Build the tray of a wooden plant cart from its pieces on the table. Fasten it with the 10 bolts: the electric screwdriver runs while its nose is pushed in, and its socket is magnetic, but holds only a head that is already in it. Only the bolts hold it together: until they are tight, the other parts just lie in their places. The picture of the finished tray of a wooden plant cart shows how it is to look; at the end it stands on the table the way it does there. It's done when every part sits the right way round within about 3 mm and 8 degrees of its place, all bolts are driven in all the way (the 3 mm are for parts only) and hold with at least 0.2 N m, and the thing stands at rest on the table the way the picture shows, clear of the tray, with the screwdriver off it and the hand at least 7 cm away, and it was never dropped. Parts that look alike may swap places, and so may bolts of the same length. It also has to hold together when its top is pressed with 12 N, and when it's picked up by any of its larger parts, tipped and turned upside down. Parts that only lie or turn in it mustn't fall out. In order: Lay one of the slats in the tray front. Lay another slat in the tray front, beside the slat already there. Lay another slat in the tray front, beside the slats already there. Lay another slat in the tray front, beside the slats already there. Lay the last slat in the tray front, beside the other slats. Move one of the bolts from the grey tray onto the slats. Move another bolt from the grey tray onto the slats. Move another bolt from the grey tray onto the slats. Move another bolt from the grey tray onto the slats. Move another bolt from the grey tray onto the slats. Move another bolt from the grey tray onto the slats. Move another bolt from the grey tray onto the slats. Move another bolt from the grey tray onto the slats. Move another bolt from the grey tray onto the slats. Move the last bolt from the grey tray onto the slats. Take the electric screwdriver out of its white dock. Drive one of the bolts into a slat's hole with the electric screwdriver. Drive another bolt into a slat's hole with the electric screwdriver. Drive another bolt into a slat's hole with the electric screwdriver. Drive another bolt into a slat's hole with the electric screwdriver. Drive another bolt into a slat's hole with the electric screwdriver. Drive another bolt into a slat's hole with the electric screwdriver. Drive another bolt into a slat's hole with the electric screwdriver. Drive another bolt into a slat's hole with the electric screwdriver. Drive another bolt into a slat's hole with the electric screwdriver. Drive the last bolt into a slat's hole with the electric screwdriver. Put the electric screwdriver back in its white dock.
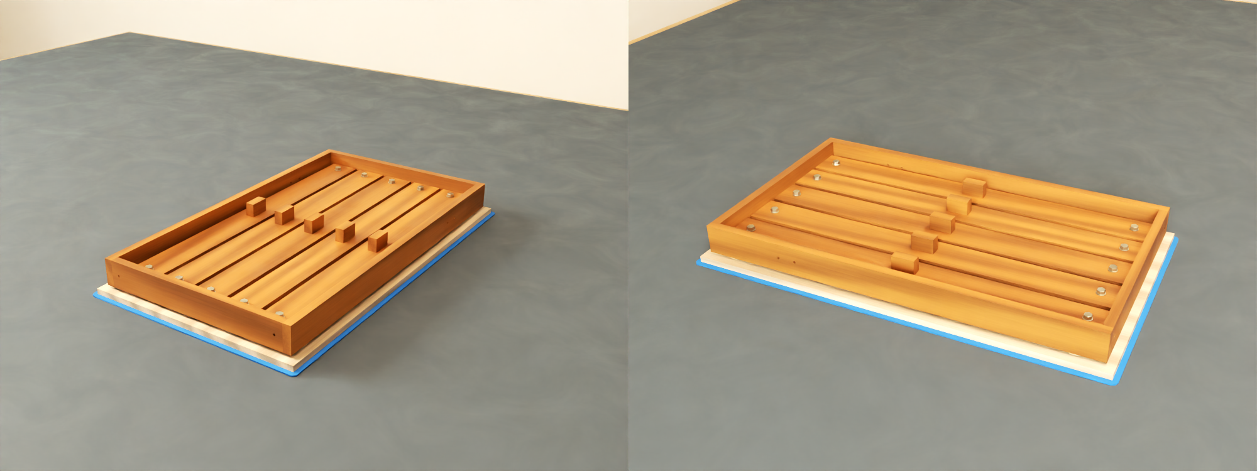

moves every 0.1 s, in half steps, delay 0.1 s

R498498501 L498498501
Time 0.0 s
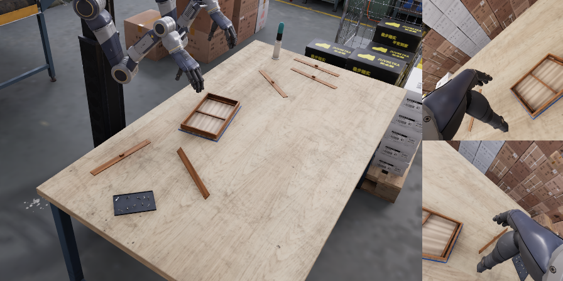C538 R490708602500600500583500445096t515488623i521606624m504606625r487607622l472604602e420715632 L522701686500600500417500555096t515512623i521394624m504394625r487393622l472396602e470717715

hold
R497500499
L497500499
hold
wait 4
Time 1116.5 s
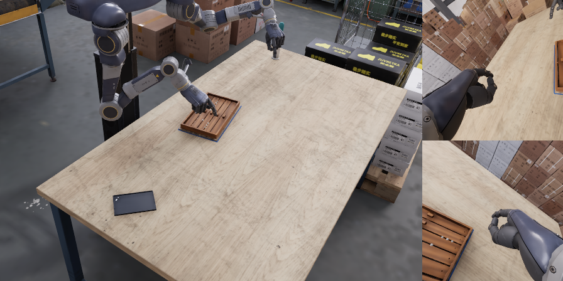C538 R502738594509599513590497457000t533578594i529610621m506540564r490538559l478538554e412736594 L586716698507597477471524593000t533422594i529390621m506459564r490462558l478462555e507698739

R467462414497504502500
R463468415497504502500
R457474414
R453478414497502502500
R449484416497504502500
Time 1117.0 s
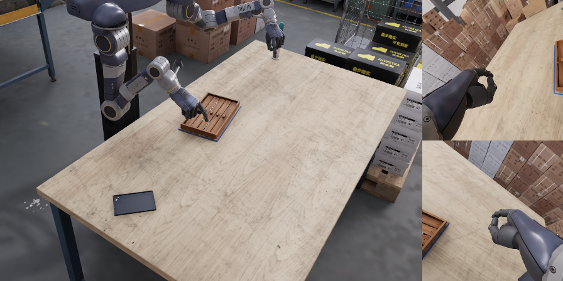C538 R492729571508599510589497455000t533578594i529610621m506540564r490538559l478538554e416737594 L586716698507597477471524593000t533422594i529390621m506459564r490462558l478462555e507698739

R446488418497504502500
R443494418497504502500
R440500420
R436506425498502504500
R432510427498504504500
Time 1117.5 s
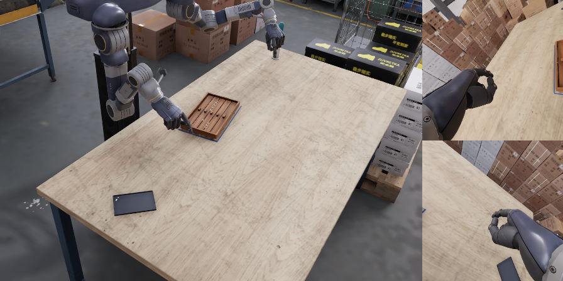C538 R477727548507599508588498453000t533578594i529610621m506540564r490538559l478538554e421736593 L586716698507597477471524593000t533422594i529390621m506459564r490462558l478462555e507698739

R432514430497504502500
R429520433497502502500
R429526436497502502500
R427530440498504504500
R426534443498504504500
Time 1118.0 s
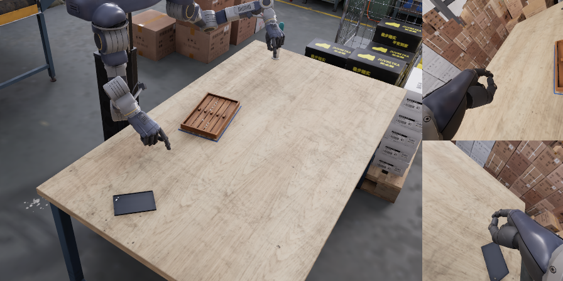C538 R458733530505600505587498450000t533578594i529610621m506540564r490538559l478538554e423736590 L586716698507597477471524593000t533422594i529390621m506459564r490462558l478462555e507698739

R425538448497504502500
R425544453
R423548457497502502500
R422552459498502504500
R424554465498504504500
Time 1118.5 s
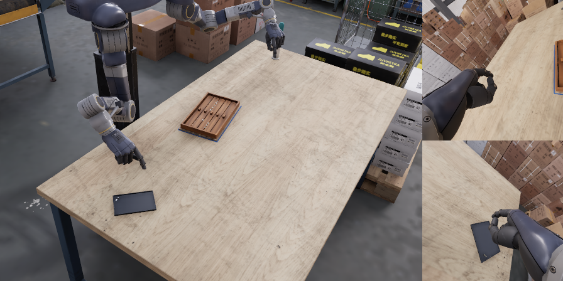C538 R438744516503600503585499448000t533578594i529610621m506540564r490538559l478538554e424736587 L586716698507597477471524593000t533422594i529390621m506459564r490462558l478462555e507698739

R426558469497504502500
R426562473497502502500
R428560479497502502500
R437554483497502502500
R448546485
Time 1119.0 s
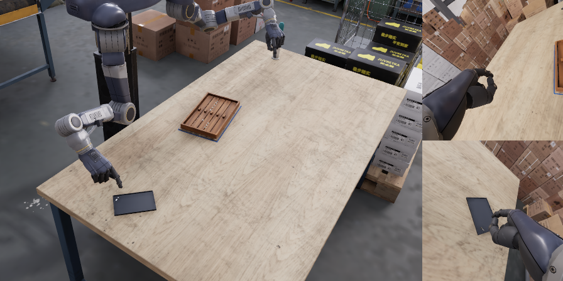C538 R418761509501600501584499446000t533578594i529610621m506540564r490538559l478538554e423736584 L586716698507597477471524593000t533422594i529390621m506459564r490462558l478462555e507698739

R463534490499502503500
R475522494
R487510499
hold
hold
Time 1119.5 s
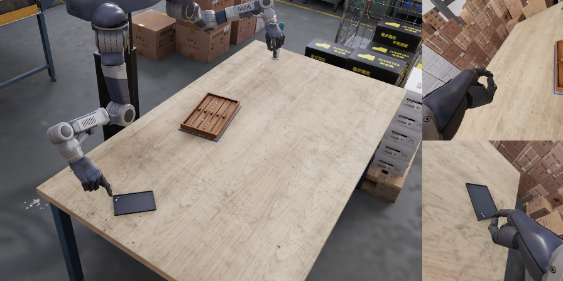C538 R411767507500600500584500445000t533578594i529610621m506540564r490538559l478538554e423735581 L586716698507597477471524593000t533422594i529390621m506459564r490462558l478462555e507698739

hold
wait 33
R503506508
R506514517
R508518523
R509518525
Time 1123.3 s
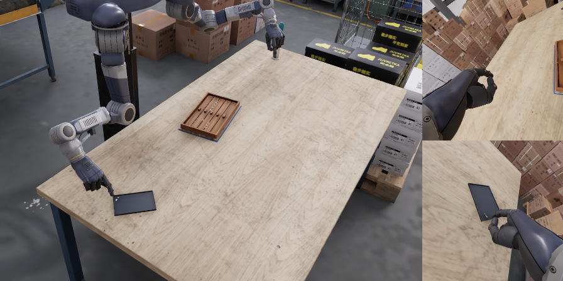C538 R412769509500600500584500445000t533578594i529610621m506540564r490538559l478538554e423736584 L586716698507597477471524593000t533422594i529390621m506459564r490462558l478462555e507698739

R507518519
R502516511
R499512503
R498510501
R500508500
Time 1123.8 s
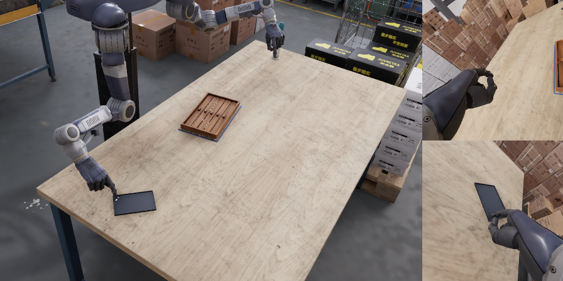C538 R414774513500600500584500445000t533578594i529610621m506540564r490538559l478538554e422736591 L586716698507597477471524593000t533422594i529390621m506459564r490462558l478462555e507698739

R501506497
R502504496
R503500498
R503500498
R505500497
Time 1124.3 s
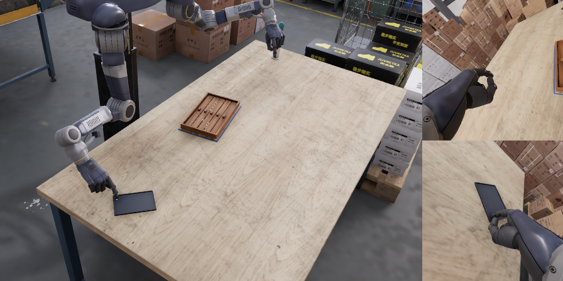C538 R415775512500600500584500445000t533578594i529610621m506540564r490538559l478538554e422736591 L586716698507597477471524593000t533422594i529390621m506459564r490462558l478462555e507698739

R505500497
R505502497
R505502497
R507500496
R507500496
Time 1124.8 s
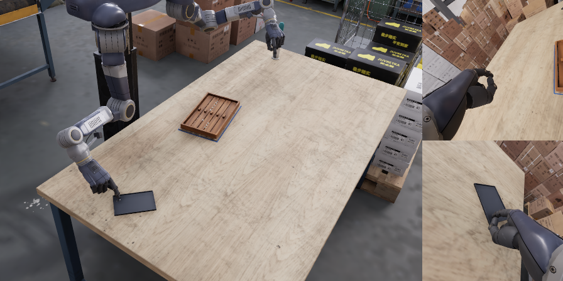C538 R417775512500600500584500445000t533578594i529610621m506540564r490538559l478538554e422736591 L586716698507597477471524593000t533422594i529390621m506459564r490462558l478462555e507698739

R507500496
R505498497
R505496497
R501490497
R495482496
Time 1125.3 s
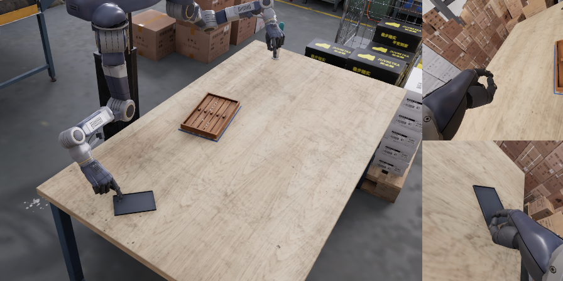C538 R419774511500600500584500445000t533578594i529610621m506540564r490538559l478538554e422736591 L586716698507597477471524593000t533422594i529390621m506459564r490462558l478462555e507698739

R491476486
R488474474
R487478473
R488480474
R492488484
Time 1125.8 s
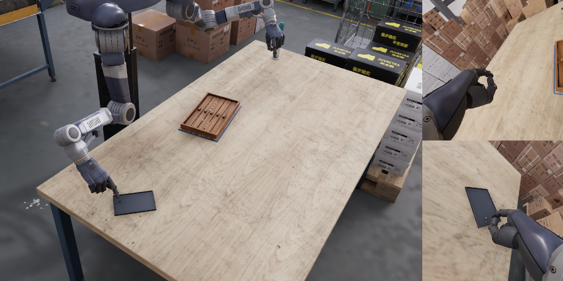C538 R417768505500600500584500445000t533578594i529610621m506540564r490538559l478538554e423736584 L586716698507597477471524593000t533422594i529390621m506459564r490462558l478462555e507698739

hold
hold
hold
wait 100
R497496499
R497488499
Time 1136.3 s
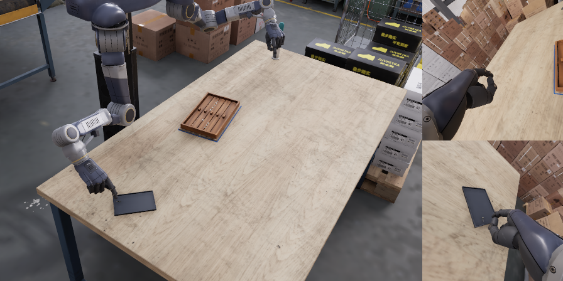C538 R416767504500600500584500445000t533578594i529610621m506540564r490538559l478538554e424735581 L586716698507597477471524593000t533422594i529390621m506459564r490462558l478462555e507698739

R497478499
R498474501
R498476501
R497486499
hold
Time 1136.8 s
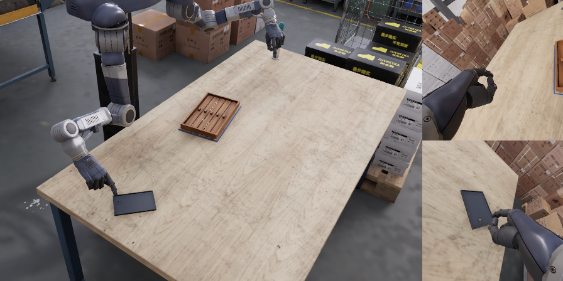C538 R416762504500600500584500445000t533578594i529610621m506540564r490538559l478538554e424735579 L586716698507597477471524593000t533422594i529390621m506459564r490462558l478462555e507698739

hold
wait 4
Rt500497503i499500500
Rt498483517i495499501m500500502
Rt493455530i490497502m500501505r500501502l500500501
Rt489430528i491496502m501503509r500501504l500501503
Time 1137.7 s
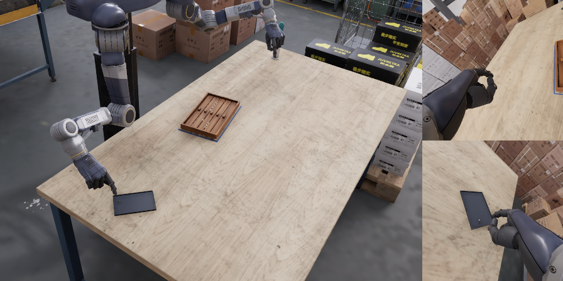C538 R416761504500600500584500445000t533574599i527610622m506540564r490538559l478538554e424735578 L586716698507597477471524593000t533422594i529390621m506459564r490462558l478462555e507698739

Rt487433515i492496502m501502507r500501505l501501504
Rt488449500i495498501m500502505r500501505l501501504
Rt492473495r500502504
Rm500501502r500501501
Rr500501501
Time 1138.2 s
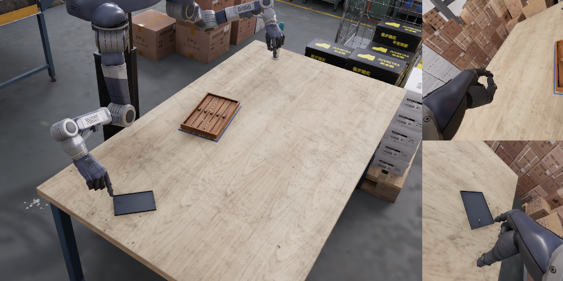C538 R416761504500600500584500445067t516492624i516605624m506543573r490539565l479539559e424735578 L586716698507597477471524593000t533422594i529390621m506459564r490462558l478462555e507698739

hold
hold
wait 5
R500500500500502500500t500511502i500495501
R503502501500506500500t500516501i500488501
R504504500500512500500t500517497i500488500
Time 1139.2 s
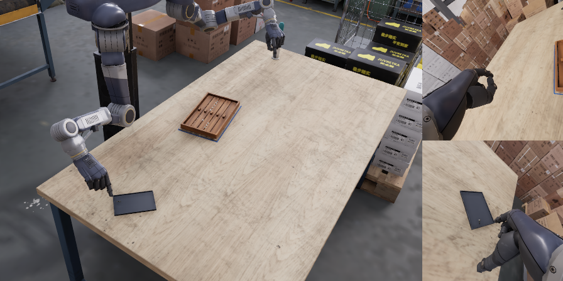C538 R416761504500600500583500445068t515489623i515603625m506543575r490540566l479539559e424735579 L586716698507597477471524593000t533422594i529390621m506459564r490462558l478462555e507698739

R509506499500518500500t500512492
R513510499501524502500t501513484i500491489
R517512497501530502500t501510486i501488482
R521514496501534502500t501512490i501489484
R524516497501536502500t501511496i501491491
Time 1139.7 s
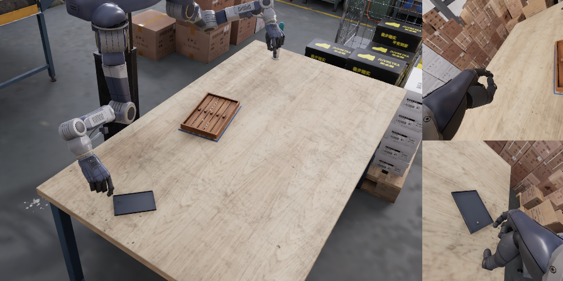C538 R420764503499600501571502430033t516514610i516582616m506543575r490540566l479539559e423736586 L586716698507597477471524593000t533422594i529390621m506459564r490462558l478462555e507698739

R524516497501536502500t501511498i501490498
R524516497500534500500t501510500i501488500
R524516497500534500500i501488500
R521514496503534501500t500503500i500495500
R519512497503534501500t500504500i501495500
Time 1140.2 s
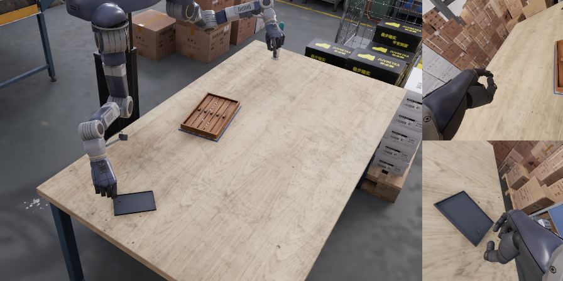C538 R427768503498600503544503410010t517529607i517565608m506543575r490540566l479539559e420736596 L586716698507597477471524593000t533422594i529390621m506459564r490462558l478462555e507698739

R517512497500530500500t500496499i501497499m500500499r500500499
R514508496500524500500t500505496i502489495m500500497r500500497l500501498
R509506499500518500500t501514492i503482490l500500497
R504504500500512500500t502517492i503483491m500500497r500500497
Rt502512496i501492497m500500497r500500497l501500498
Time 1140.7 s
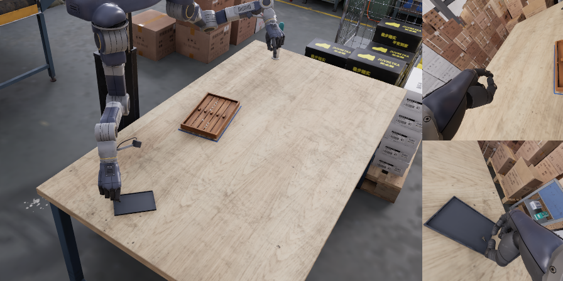C538 R431770502499600504520504402000t518535603i520553603m506543572r490540564l479539558e417736599 L586716698507597477471524593000t533422594i529390621m506459564r490462558l478462555e507698739

Rt500495504i498510505m500500503r500500502l500500502
Rr500500502l500500502
Rr500501503
Rr500500502l500500502
hold
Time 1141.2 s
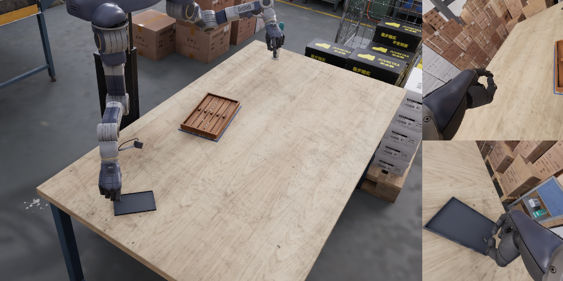C538 R432771502499600504518505402002t518535606i519559607m506543574r490540565l479539558e417736599 L586716698507597477471524593000t533422594i529390621m506459564r490462558l478462555e507698739

hold
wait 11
R499500498500502500500
hold
hold
hold
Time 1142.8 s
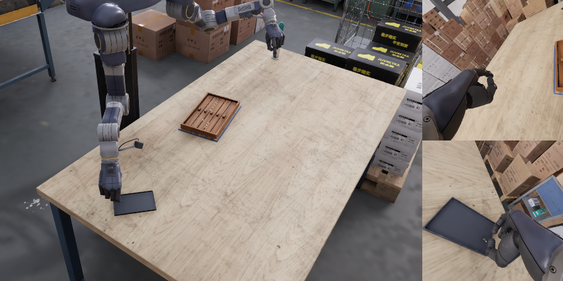C538 R432771502499600504517505402003t518534606i519560607m506543574r490540566l479539560e417736599 L586716698507597477471524593000t533422594i529390621m506459564r490462558l478462555e507698739

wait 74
R498504501502498499500
R497516502502496499500
R497526502500496500500
R497530502500496500500
R498526501500496500500
R498520501
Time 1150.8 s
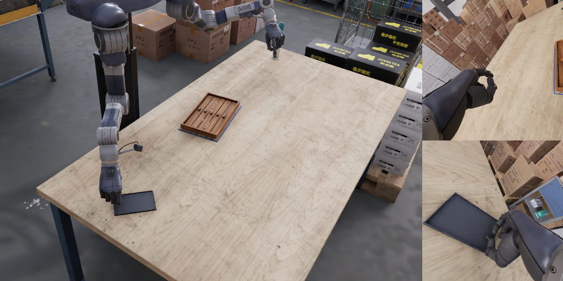C538 R432775502499600505520505402003t518534606i519560607m506543574r490540566l479539560e417736600 L586716698507597477471524593000t533422594i529390621m506459564r490462558l478462555e507698739

R498514501
R499510498
R499506498
hold
R498502501
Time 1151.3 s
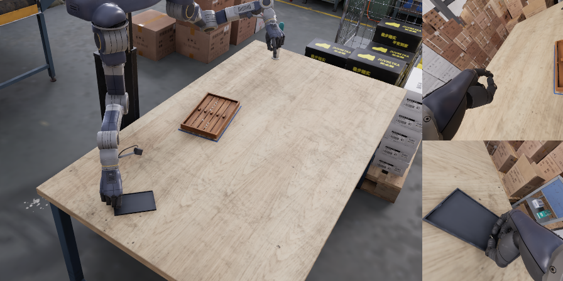C538 R432779502499600505521505402003t518534606i519560607m506543574r490540566l479539560e416736600 L586716698507597477471524593000t533422594i529390621m506459564r490462558l478462555e507698739

Ri499501501
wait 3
Rt500501500i500499501
Rt500505500i501496500
Ri501495500
hold
Ri500496500
Ri500496500
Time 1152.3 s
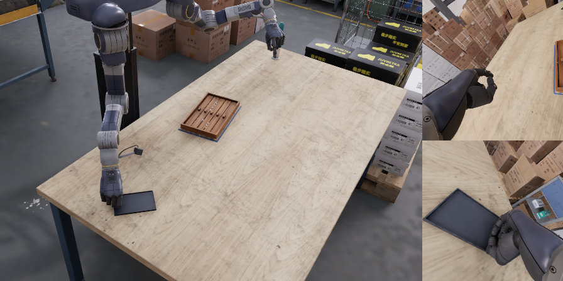C538 R432779502499600505521505402000t518538606i519556607m507543574r490540566l479539560e416736601 L586716698507597477471524593000t533422594i529390621m506459564r490462558l478462555e507698739

Rt500501500
Rt500503500i500497500
Rt500499500i500501501
R497502499t500502498i500498499m500500499r500500499l500500499
Rt501504497i501496498m500500497r500500497l500500497
